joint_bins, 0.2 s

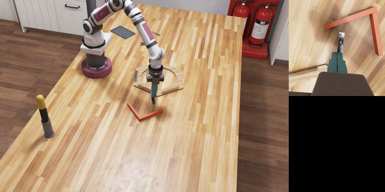R joints 27 41 97 -14 49 31, 380 -199 67, 0 -2 -100, -94 -34 1, 0. Camera 603 -1361 1107, -17 73 -66, 97 25 2

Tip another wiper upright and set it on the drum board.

107 129 127 127 129 155 0
